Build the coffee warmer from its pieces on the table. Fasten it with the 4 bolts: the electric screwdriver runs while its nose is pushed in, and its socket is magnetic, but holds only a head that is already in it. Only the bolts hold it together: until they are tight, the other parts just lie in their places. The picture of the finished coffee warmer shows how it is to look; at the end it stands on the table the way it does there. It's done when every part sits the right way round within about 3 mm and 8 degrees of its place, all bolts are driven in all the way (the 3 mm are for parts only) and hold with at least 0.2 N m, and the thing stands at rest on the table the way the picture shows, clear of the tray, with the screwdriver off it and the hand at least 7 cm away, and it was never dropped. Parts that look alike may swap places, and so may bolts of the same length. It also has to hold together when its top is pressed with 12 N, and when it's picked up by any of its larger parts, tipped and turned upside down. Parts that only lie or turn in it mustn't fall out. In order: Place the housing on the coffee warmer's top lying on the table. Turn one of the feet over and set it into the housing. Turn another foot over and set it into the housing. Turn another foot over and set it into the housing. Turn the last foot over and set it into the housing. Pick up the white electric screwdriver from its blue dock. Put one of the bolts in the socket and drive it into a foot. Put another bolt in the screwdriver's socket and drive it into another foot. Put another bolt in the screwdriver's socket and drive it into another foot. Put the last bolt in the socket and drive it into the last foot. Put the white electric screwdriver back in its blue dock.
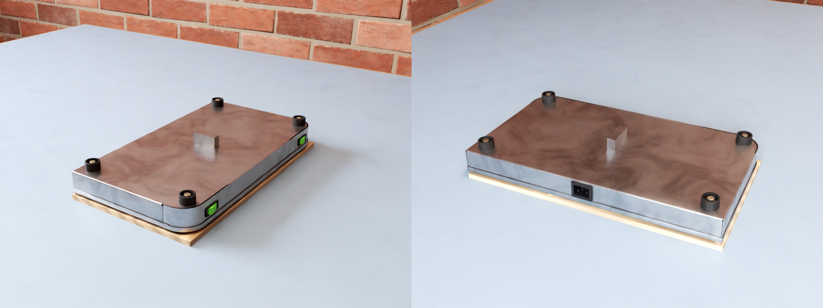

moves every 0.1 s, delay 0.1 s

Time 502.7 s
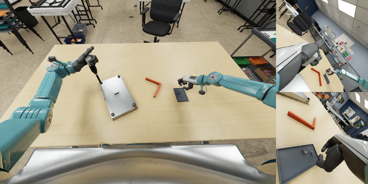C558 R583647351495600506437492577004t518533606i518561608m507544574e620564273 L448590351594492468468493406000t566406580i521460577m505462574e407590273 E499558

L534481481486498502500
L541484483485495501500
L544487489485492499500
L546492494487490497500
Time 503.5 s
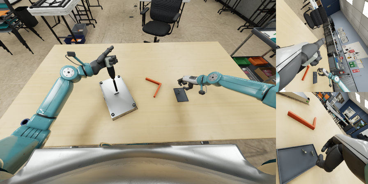C558 R583648351495600506437492577004t518533606i518561608m507544574e620564273 L481580343597479493485461409000t566406580i521460576m505462574e405599258 E499558

L531506497497486487500
L529507495498487486500
L526510493498488486500
L524511492498489485500e526513484
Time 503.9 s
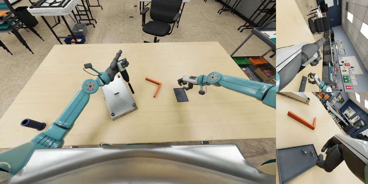C558 R583648351495600506437492577004t518533606i518561608m507544574e620564273 L494582343591461514496459409000t566406580i521460576m505462574e417607251 E499558

L523511493498491484500e499499505
L521515494497492483500
L517519494496493483500i501499493
L518519493496494483500
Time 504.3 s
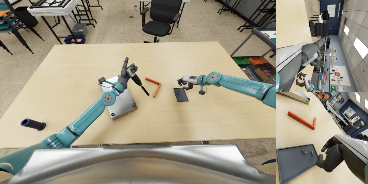C557 R581644355495600506435492576004t518533606i518561608m507544574e620560277 L502583343576442528500456410000t566406580i521460576m505462574e420605253 E499558

L520518495496495482500m500498493
L519518496496497483500
L517516497496498485500
L513511498497498488500m500498493
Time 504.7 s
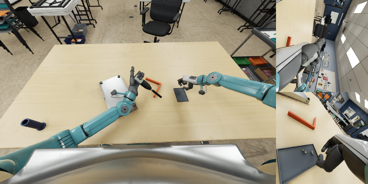C557 R581645355494600506435492576004t518533606i518561608m507544574e620560277 L509591340557426536494453412000t566406580i522460576m505463573e428605257 E499558

L509507498498499492500
L505503499498500496500
L502501500
Li500499493
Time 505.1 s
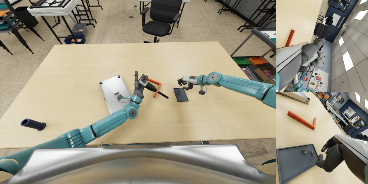C557 R581644355494600506435492576004t518533606i518561608m507544574e619560277 L513594340547421539489451413000t566406580i522460576m505463573e435606257 E499558

hold
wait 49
R499501499
R498503498501502500500
R496507496501504501500
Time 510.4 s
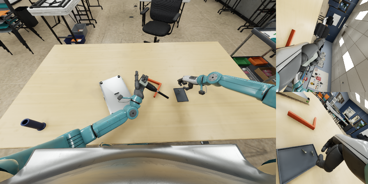C558 R583648351495600506437492577004t518533606i518561608m507544574e620564273 L514597337548421538488451414000t566406580i521460576m505463573e435609256 E499558

R494509495501505501500
R494511495501505501500
R496511497
R498512498500502500500
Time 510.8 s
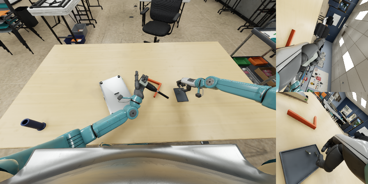C557 R579648353494599508440490580004t518533606i518561608m507544574e619561277 L513594340547421539489451414000t566406580i521460576m505463573e435606257 E499558

R499509499
R499506499
R500504500
R501504499i500500501
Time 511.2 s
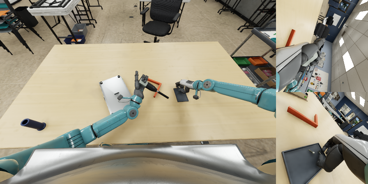C558 R580655349494599509443489582004t518533606i518561607m507544574e619566273 L514597337548421538488451414000t566406580i521460576m505463573e435609256 E499558

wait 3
Ri500501502
Ri499501502
hold
Ri499501502
hold
Ri499501502
Ri499502503
hold
hold
R501504499
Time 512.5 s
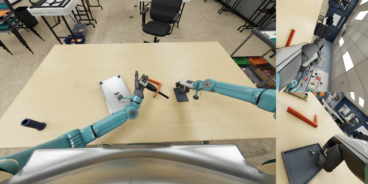C557 R579652353493599509442489581004t518533606i518560608m507544574e618563277 L513594340547421539489451414000t566406580i521460576m505463573e436606257 E499558

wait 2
R501502499
Rt500505500i500495500e500495504
R500502499
Ri501494499
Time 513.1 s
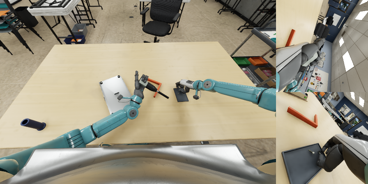C557 R579651353494599509442489581001t518535606i518558608m507544574e619562278 L513594340547421539489451414000t566406580i521460576m505463573e435606257 E499558

Ri501495500
Ri501495500
Rt500501500
Rt500498500i500499499
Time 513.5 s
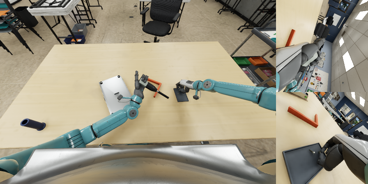C558 R580655348494599508443490582000t518538606i519552608m507544574e619565274 L514597337548421538488451414000t566406580i521460576m505463573e435609256 E499558

Rt500501499i500498498m500500498
Rt501502498i501497497m500500497
hold
Rt501505498i501496498m500500497
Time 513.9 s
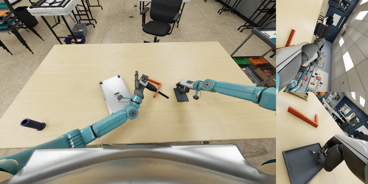C558 R580655348494599508443490582000t518537606i520552607m507544572e619565274 L514597337548421538488451414000t566406580i521460576m505463573e435609256 E499558

R500501500m500500497
Rm500500497
Rt500504498m500500497
Rm500500497
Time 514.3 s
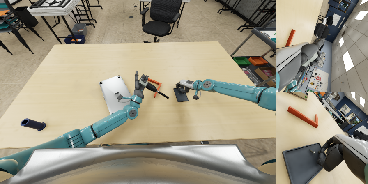C558 R580655349494599508443490582000t518538606i520552608m507544568e619565274 L514597337548421538488451414000t566406580i521460576m505463573e435609256 E499558

Rm500500497
Rm500500497
Rm500500497
Rm500501498
Rm500501498
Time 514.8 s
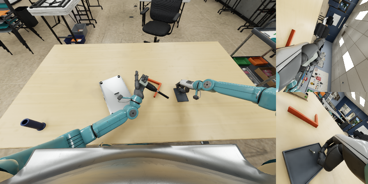C558 R580655348494599508443490582000t518538606i520552608m507544564e619565274 L514597337548421538488451414000t566406580i521460576m505463573e435609256 E499558

hold
Rt500505497i500494497m499500500
R501499500t501509496i501491495m500500501
R501498500t501509495
R500496500
